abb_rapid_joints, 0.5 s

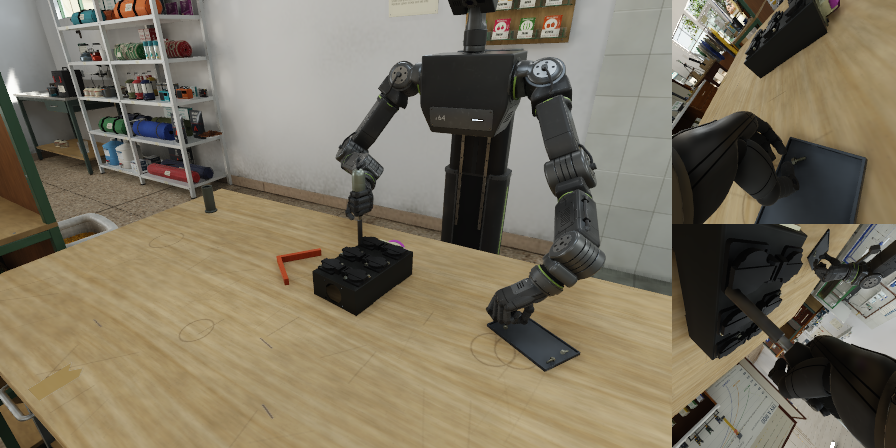R joints 21 32 -42 109 -8 -34 -48, 589 -114 183, 96 -26 -13, 23 95 -20, 0, tips 30 53 86, 17 30 59, 5 26 62, -7 23 59, -18 23 58. L joints 43 25 -16 40 66 -72 -83, 600 304 19, 3 1 -100, -43 90 0, 4, tips 14 -27 90, 15 -52 92, 5 -36 62, -8 -34 56, -18 -33 50. Torso joints 751. Base. Camera 1338 426 577, -72 -55 -42, -59 81 -5
T_ROB_R: MoveAbsJ [20.8,32.5,-42.3,109.4,-7.7,-33.9,-48.0], vmax, fine, tool0;
T_ROB_R: g_MoveTo 0.0;
T_ROB_R: Set_thumb [29.6,53.5,85.9];
T_ROB_R: Set_index [16.6,30.3,58.5];
T_ROB_R: Set_middle [4.6,26.1,62.2];
T_ROB_R: Set_ring [-7.3,22.8,59.0];
T_ROB_R: Set_little [-17.7,22.9,58.2];
T_ROB_L: MoveAbsJ [43.2,25.0,-16.0,39.7,66.2,-72.1,-83.4], vmax, fine, tool0;
T_ROB_L: g_MoveTo 4.1;
T_ROB_L: Set_thumb [14.2,-27.4,90.5];
T_ROB_L: Set_index [15.2,-51.9,91.7];
T_ROB_L: Set_middle [5.2,-36.4,62.5];
T_ROB_L: Set_ring [-8.0,-33.6,55.5];
T_ROB_L: Set_little [-17.6,-32.8,49.9];
Set_torso [750.6];
Set_base [0.0,0.0,0.0];

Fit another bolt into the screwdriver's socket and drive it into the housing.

T_ROB_R: MoveAbsJ [20.9,32.5,-42.4,109.5,-7.4,-34.1,-48.0], vmax, fine, tool0;
T_ROB_R: Set_thumb [28.8,55.2,85.3];
T_ROB_R: Set_index [16.8,37.3,46.5];
T_ROB_R: Set_middle [4.6,39.1,49.3];
T_ROB_R: Set_ring [-9.4,37.2,44.8];
T_ROB_R: Set_little [-18.1,34.4,36.2];
T_ROB_L: MoveAbsJ [41.2,25.0,-15.7,41.0,66.4,-71.4,-83.5], vmax, fine, tool0;
T_ROB_L: g_MoveTo 4.2;
T_ROB_L: Set_thumb [14.4,-27.4,90.9];
T_ROB_L: Set_middle [5.1,-36.4,62.2];
T_ROB_L: Set_ring [-8.1,-33.6,55.7];
T_ROB_L: Set_little [-17.4,-33.1,49.5];
Set_base [0.0,0.1,0.0];
